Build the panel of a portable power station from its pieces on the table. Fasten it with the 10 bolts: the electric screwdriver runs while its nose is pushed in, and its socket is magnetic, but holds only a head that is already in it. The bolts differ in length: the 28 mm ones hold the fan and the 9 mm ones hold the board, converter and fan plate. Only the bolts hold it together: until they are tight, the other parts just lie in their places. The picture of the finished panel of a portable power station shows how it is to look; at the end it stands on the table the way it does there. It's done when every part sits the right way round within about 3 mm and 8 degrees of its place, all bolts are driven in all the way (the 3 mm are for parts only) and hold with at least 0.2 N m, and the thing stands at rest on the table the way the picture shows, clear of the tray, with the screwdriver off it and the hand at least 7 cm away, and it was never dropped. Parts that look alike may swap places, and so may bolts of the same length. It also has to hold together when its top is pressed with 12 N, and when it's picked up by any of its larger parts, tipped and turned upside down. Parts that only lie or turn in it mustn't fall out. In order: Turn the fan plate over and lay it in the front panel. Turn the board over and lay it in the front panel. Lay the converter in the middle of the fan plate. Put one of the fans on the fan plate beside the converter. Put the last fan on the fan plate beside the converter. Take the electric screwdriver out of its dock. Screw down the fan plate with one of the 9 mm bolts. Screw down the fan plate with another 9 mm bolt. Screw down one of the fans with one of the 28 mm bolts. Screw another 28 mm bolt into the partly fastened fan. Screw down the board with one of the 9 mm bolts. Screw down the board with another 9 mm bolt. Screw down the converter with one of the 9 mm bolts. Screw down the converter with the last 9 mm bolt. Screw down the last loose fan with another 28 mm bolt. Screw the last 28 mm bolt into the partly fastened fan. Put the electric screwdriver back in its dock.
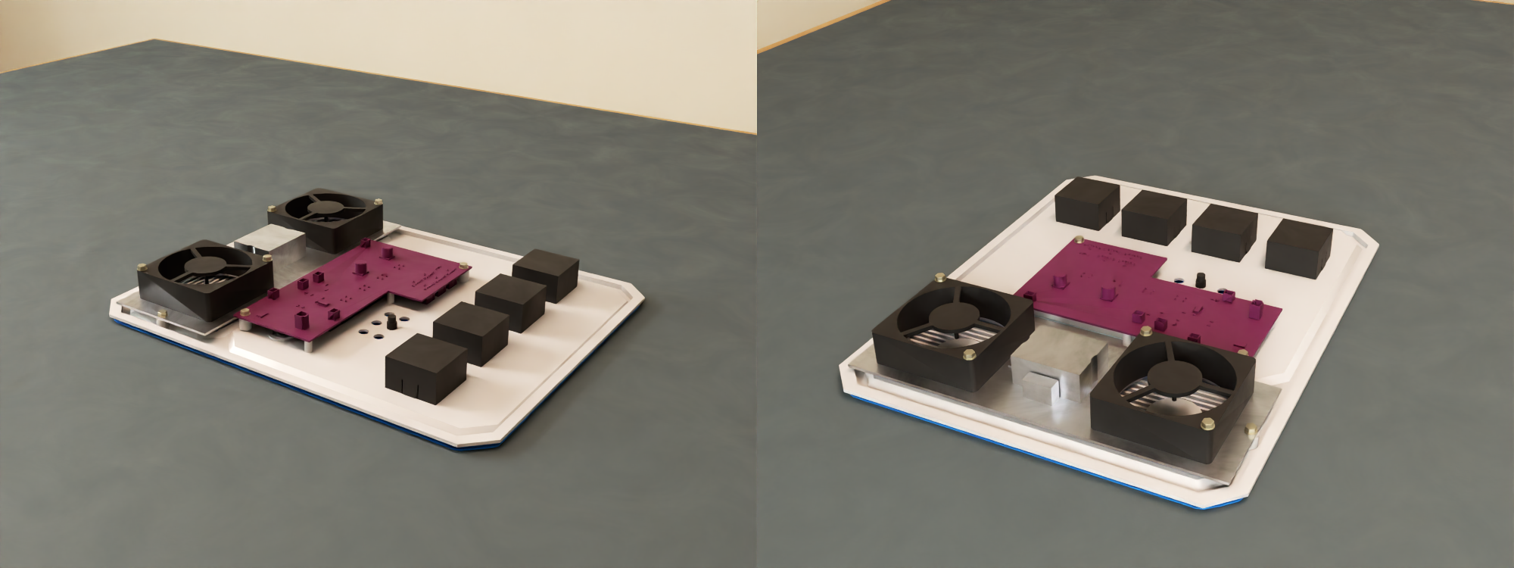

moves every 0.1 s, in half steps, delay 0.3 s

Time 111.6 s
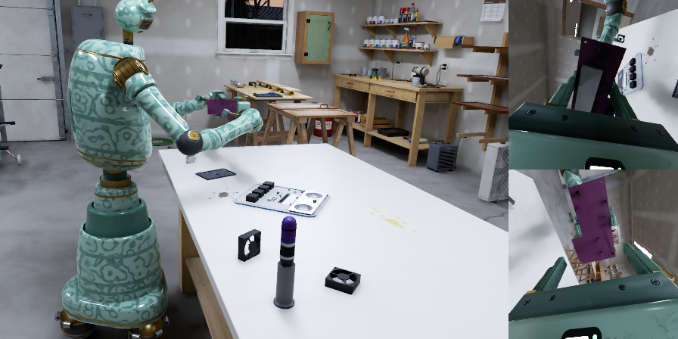C516 R482571706467500594500400500105e448583605 L468567714532499405500600499063e384586789

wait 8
R498498504
R495498513
R490498524501498497500
R485498535
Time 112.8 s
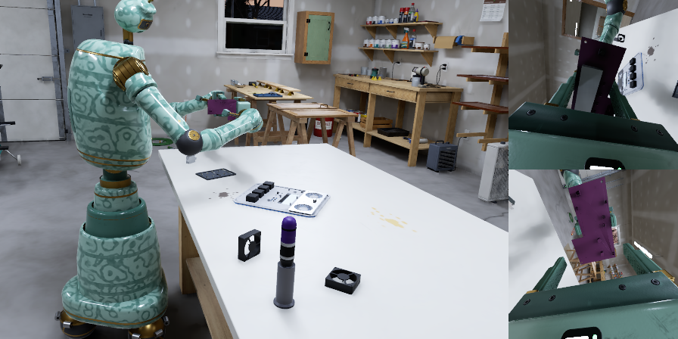C516 R481571706467500594500400500105e448583605 L468568714532500405500600500063e384586789

R486498536
R489498530
R493498522
R494500516
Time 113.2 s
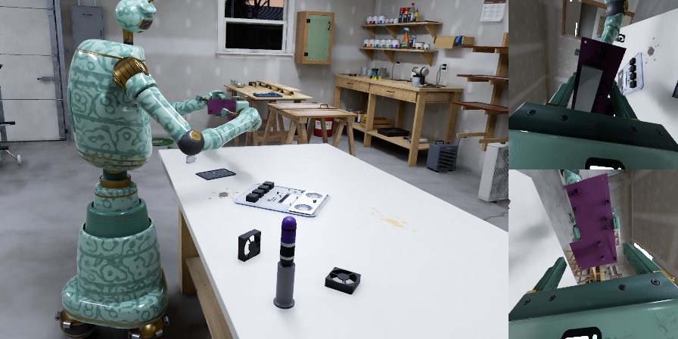C516 R479571712466500594499400500105e448583608 L468568714532500405500600500063e384586789

R493500512
R494498509
R496498508
R497498507
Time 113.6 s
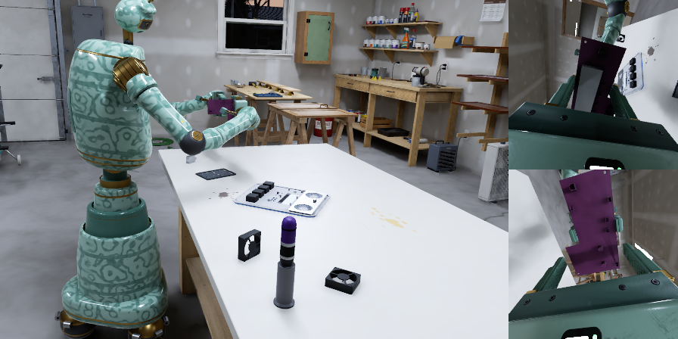C516 R478571717466500594499400500105e449584612 L468568714532500405500600500063e384586789

R498500504
hold
hold
hold
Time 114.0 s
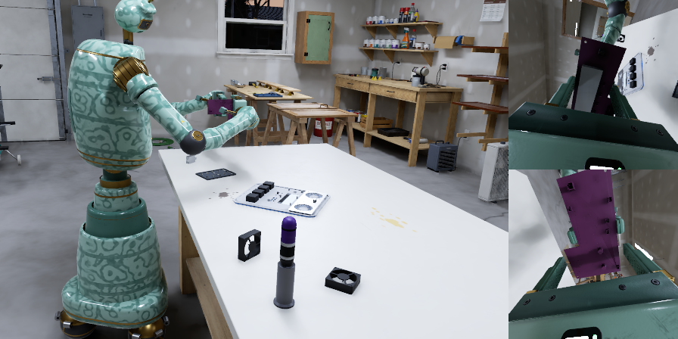C516 R477570718466500594499400500105e449584613 L468568714532500405500600500063e384586789

Re497506507
R499498498500500500460
R497498499500500500460
R500498500500500500460
R500500500500500500490
